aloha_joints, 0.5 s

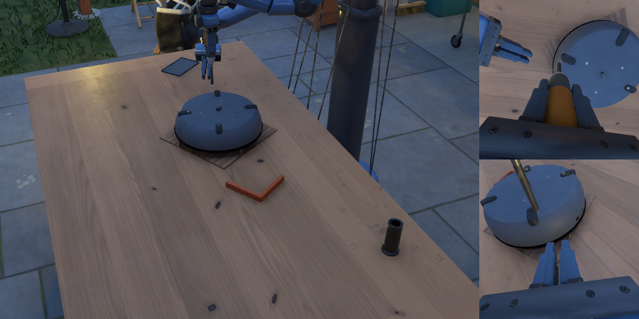R joints 19 -5 75 63 -66 80, 463 -154 879, 49 69 -54, 82 -58 0, 10. L joints -34 24 84 1 -109 21, 490 -64 1036, -1 0 -100, 24 97 0, 34. Torso joints 845. Base. Camera 1331 1519 1855, -42 -69 -59, -85 52 -1
[-0.595, 0.426, 1.468, 0.010, -1.896, 0.360, 0.36, 0.323, -0.089, 1.303, 1.096, -1.146, 1.404, 0.10, 0.845, 0.000, 0.000, 0.000]

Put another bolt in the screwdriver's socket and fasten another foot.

[-0.548, 0.390, 1.513, 0.005, -1.910, 0.315, 0.23, 0.321, -0.090, 1.304, 1.096, -1.144, 1.406, 0.10, 0.845, 0.000, 0.000, 0.000]
